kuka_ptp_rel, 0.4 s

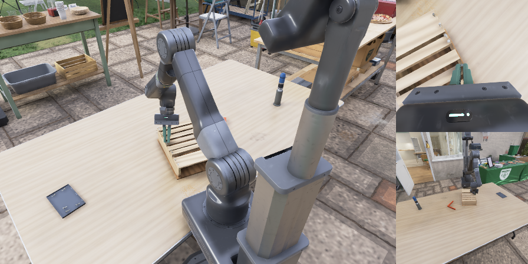R joints -6 54 77 17 73 -156, 518 44 861, -41 24 -88, 45 89 3, 6. Torso joints 473. Base. Camera -409 348 1645, 71 -36 -61, -45 -89 0

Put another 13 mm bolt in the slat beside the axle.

PTP_REL {A1 -0.27, A2 0.03, A3 -0.07, A4 0.11, A5 -0.02, A6 0.22}
GRIP(0.0)
